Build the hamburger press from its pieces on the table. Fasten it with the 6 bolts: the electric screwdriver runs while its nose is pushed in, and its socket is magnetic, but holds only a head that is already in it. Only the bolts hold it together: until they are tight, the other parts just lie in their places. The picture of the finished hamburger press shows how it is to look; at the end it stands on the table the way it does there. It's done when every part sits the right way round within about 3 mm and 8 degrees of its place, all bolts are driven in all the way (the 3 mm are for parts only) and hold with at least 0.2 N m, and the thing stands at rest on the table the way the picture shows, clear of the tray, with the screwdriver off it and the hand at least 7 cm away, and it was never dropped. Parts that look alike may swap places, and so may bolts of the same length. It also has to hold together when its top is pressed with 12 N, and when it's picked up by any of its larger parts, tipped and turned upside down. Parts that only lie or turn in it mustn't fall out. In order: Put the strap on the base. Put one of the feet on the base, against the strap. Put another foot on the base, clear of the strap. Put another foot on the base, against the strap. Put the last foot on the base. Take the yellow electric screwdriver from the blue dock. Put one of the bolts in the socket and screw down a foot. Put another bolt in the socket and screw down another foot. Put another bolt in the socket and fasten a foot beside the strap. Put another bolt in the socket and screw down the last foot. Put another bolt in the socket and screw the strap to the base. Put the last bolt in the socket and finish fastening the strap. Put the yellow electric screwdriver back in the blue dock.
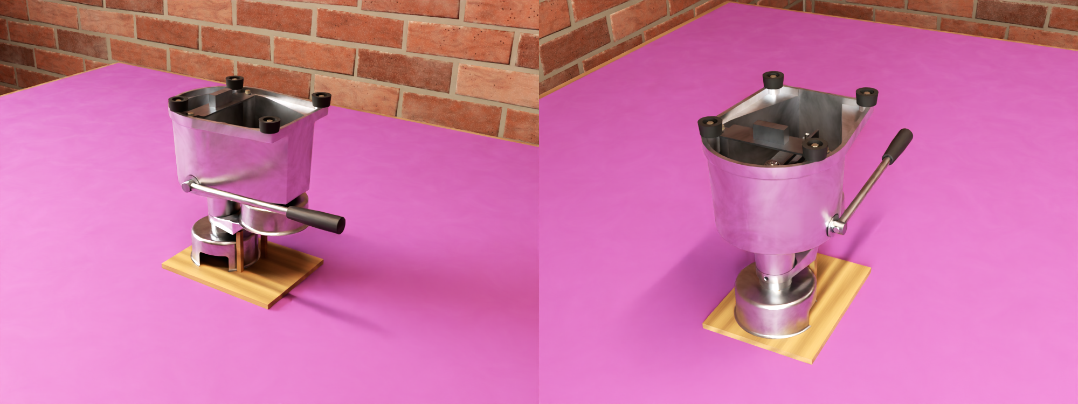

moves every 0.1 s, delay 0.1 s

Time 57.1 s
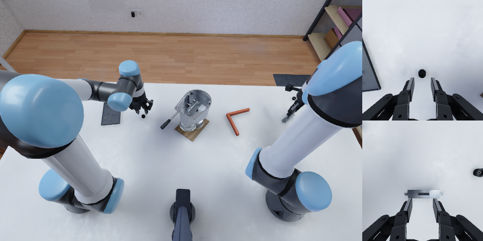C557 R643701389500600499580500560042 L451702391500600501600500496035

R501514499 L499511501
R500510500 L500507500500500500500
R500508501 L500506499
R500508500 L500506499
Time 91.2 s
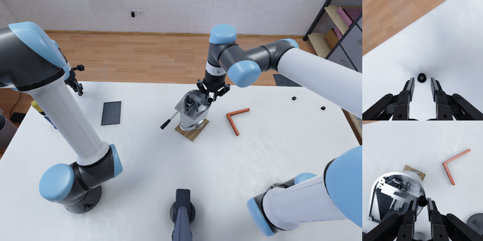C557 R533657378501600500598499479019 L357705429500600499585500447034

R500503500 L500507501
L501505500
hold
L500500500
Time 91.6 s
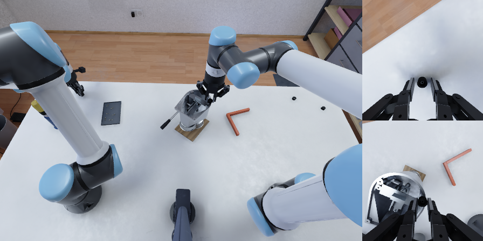C557 R533659378501600500598499479019 L357708430500600499585500447034

L499500500500500500477
hold
hold
hold
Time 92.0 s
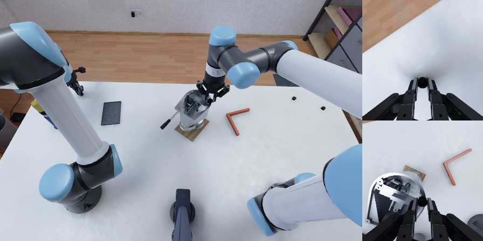C557 R533659378501600500598499479019 L357709430500600499585500447019

hold
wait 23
R500500500500500500514 L500497500
R500500500500500500509 L500489500
L505481499
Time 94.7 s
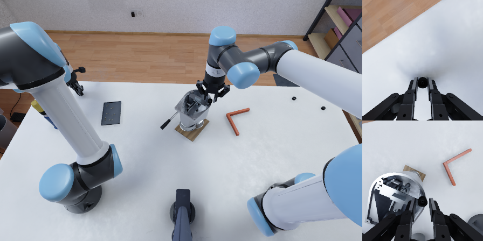C557 R533659378501600500598499479035 L357708430500600499585500447019

L513476495500499500500
R500496500 L523475490500497500500
R501489500 L532477486500496500500
R507484501500501500506 L540480483500496500500
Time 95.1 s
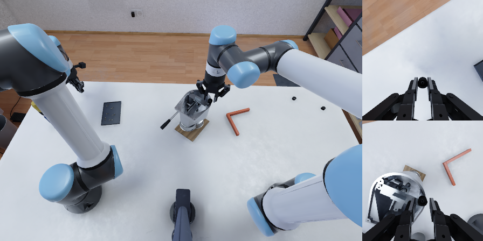C557 R533657378500600500598499479029 L364697427499600500586501449019

R521486503500503500500 L543480482500495500500
R535491505500506500500 L544480483499495500500
R546497507500508500500 L544479483499495499500
R551500508500510499500 L543479482499495499500
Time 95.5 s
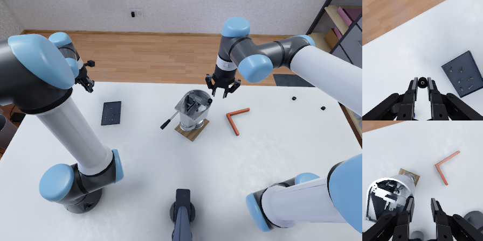C557 R546652380500600500596500471035 L385688418499600500590501456019

R552502507500512499500 L542479483499496499500
R553503508500513499500 L542478483499496499500
R553506508500514499500 L541478483500495499500
R551509508500513499500 L541479483500495500500
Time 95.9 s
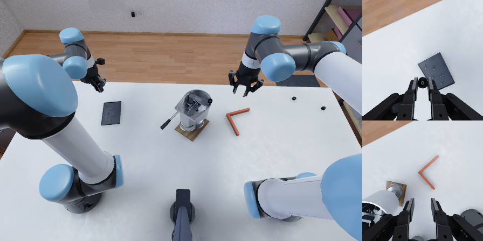C557 R566653383500600500590500456035 L401679411499600500592501462019

R552511508500512499500 L542480482500496500500
R551512508500511499500 L542481481499496499500
R550512508500510499500 L542481481499496499500
R550514508500510499500 L543482481499496499500
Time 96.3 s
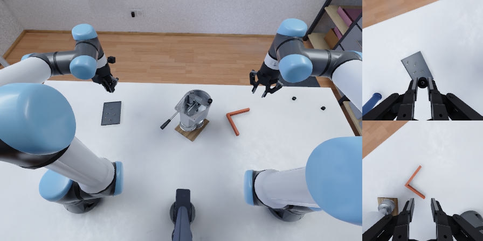C557 R588658386500600499581500441035 L419671403499600501595501468019

R549514508500509499500 L544483481500496499500
R548515509500509499500 L545484482500496499500
R549516509500508499500 L544485483499496500500
R551518509500508499500 L544486483499496500500
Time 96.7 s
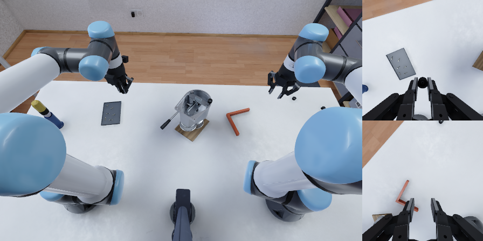C557 R612665390500600499571500429035 L440663394499600501597502475019

R553519509500508499500 L545486482500495499500
R552519509500507499500 L545487482500495499500
R550519509501506499500 L544489482499495499500
R548519509501507499500 L544490482499495499500
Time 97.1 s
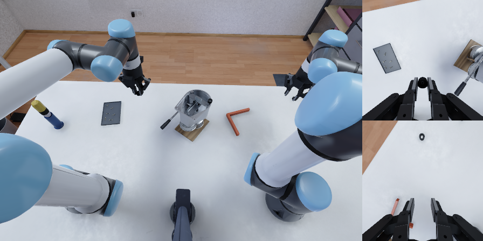C557 R634673393499600499563500422035 L459657386498600501598502482019

R549521509500507499500 L545492482500495499500
R549521509500507499500 L545493482500495499500
R549521508500507499500 L545494481500495499500
R549520508500508499500 L544496481499495499500
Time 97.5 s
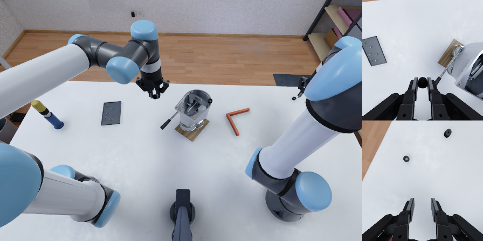C557 R655682397499600499554499416035 L478654378499600501599501490019

R550521508500509499500 L543498482499495499500
R549520508501509499500 L537499485500496499500
R550519508501509499500 L527499490
R549519509500509499500 L517499495500499499500
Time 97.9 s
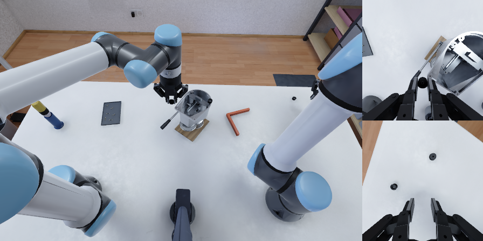C557 R674689399499600499544499410035 L493653372499600501600501495019

R545518509500509499500 L507500498
R539516507501508499500 L502500500
R528512505501506499500
R516507503
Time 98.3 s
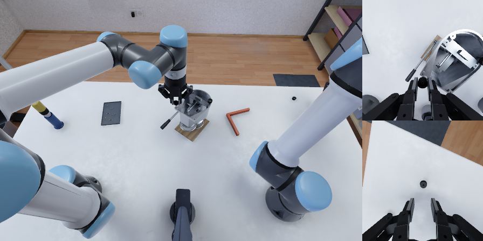C557 R693697403500600499532499405035 L496653371500600501600500496019

R507503502500501500500 L500500500
hold
hold
hold
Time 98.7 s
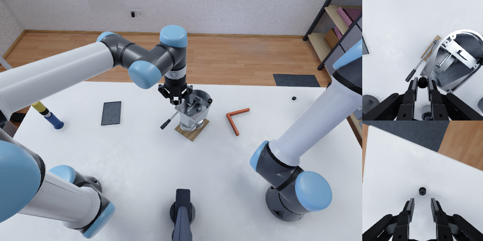C557 R695698403499600499531499405035 L496653371500600501600500496019

R500500500
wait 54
R501505500 L501504500
R502512501 L501509501
R502517501 L500512501
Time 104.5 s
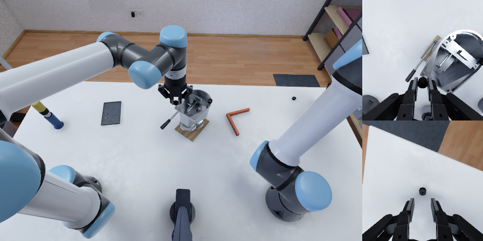C557 R695699403500600499531499405035 L496654371500600501600500496019

R502516500 L499512500
R502512500 L500509500
R501509500 L500507500
R500507500 L500505500
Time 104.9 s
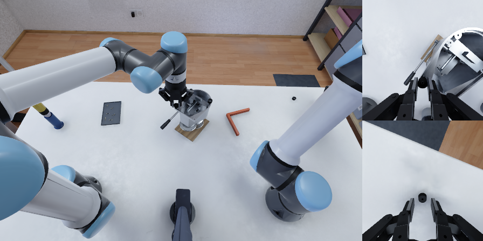C557 R696706403499600499531499405035 L496659371500600501600500496019

R500506500 L500503500
R500505501 L500502499
hold
R500500500
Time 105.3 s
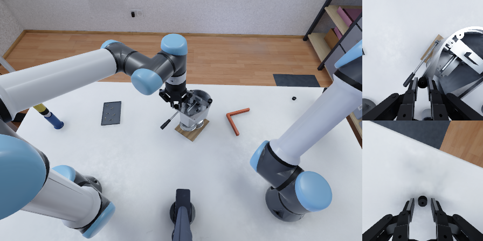C557 R696708404499600499531499405035 L496660371500600501600500496019

R500499500500500499479
R500500500
hold
hold
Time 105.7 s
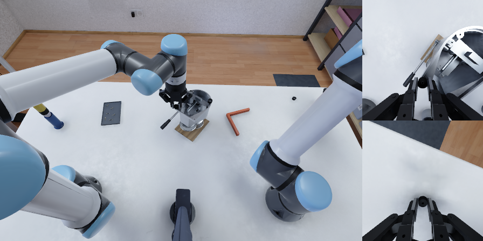C557 R696708403500600499531499405018 L496660371500600501600500496019

hold
R500500500500500501492
hold
hold
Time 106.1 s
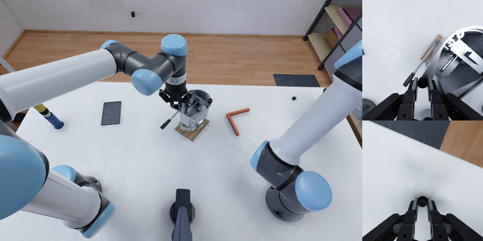C557 R696708403500600499531499405018 L496660371500600501600500496019

hold
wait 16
R500496500 L500500500500500500514
R500488500 L500500500500500500509
R495479499500498502500
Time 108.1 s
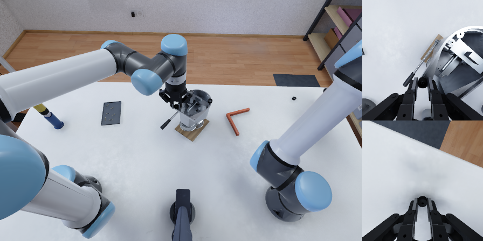C557 R696707403500600499531499405018 L496660371500600501600501496030

R486474498498494506500
R477475497496490511500 L500496500
R468478496495486515500 L501488500
R463479496494484517500 L505481501502500497506
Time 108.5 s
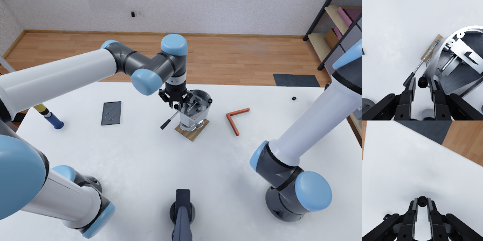C557 R691697403492600496539499408018 L496659371500600501600501496029

R462479495493484518500 L513477502507500492500
R462480495493485519500 L523477504512500486500
R461480495494485520500 L533476506517501480500
R460479495495485520500 L539477507519503476500
